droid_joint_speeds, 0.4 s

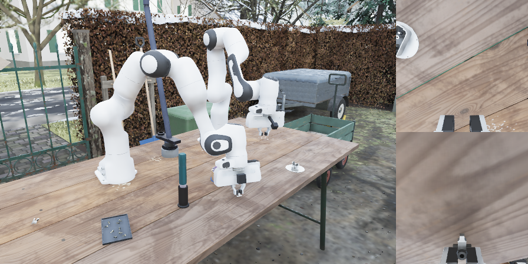R joints 30 34 -4 121 -28 19 81, 585 -100 794, 20 -10 -97, 48 87 1, 9. L joints -21 -8 37 150 12 38 -204, 467 248 945, -4 -5 -100, -48 -87 6, 17. Camera 1232 -954 1387, -69 66 -30, 69 72 0

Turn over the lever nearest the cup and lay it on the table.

[-0.06, -0.20, 0.06, 0.11, 0.10, 0.01, -0.01, 1.00, 0.03, -0.05, -0.08, -0.17, 0.35, 0.36, 0.18, 0.79]
